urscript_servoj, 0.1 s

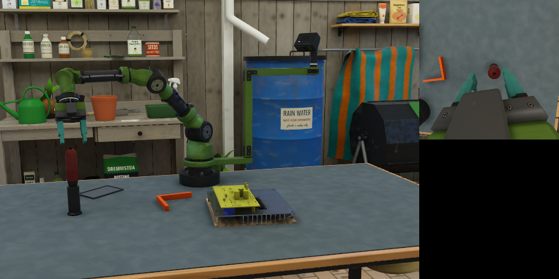R joints 50 43 -37 55 13 109 -126, 289 -467 250, 40 8 -91, 21 -98 0, 60. Camera 1863 -316 510, -97 19 -17, 19 98 -1
servoj([0.8687, 0.7419, -0.6401, 0.9565, 0.2255, 1.8992, -2.2053])
rq_move(92)

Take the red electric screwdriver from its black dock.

servoj([0.9075, 0.7701, -0.6294, 0.9184, 0.2250, 1.9156, -2.2256])
